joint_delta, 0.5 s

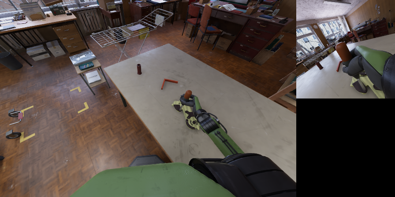R joints -23 42 121 -22 106, 477 -256 913, 64 62 -46, 75 -65 16, 3, tips 15 45 122, 24 65 123, 6 61 123, -10 44 57. Torso joints 689. Base. Head -5 54. Camera 121 -6 1435, 59 -5 -81, -9 -100 0

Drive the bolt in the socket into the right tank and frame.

R501494493502501497t499519491i500497500m500491496r500499499 B500500500
